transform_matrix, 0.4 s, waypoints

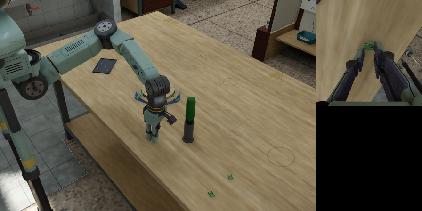R 542 -379 51, -3 6 -100, -94 -33 0, 19. Base. Camera -6 -1103 927, 48 62 -62, 79 -62 0
matrix: 0.330 -0.944 -0.026 0.542 -0.941 -0.331 0.065 -0.379 -0.070 0.003 -0.998 0.051; gripper: 0.019
base: 0.000 0.000 0.000

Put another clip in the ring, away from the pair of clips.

matrix: -0.081 -0.996 0.021 0.560 -0.959 0.084 0.271 -0.343 -0.272 0.001 -0.962 0.069; gripper: 0.012
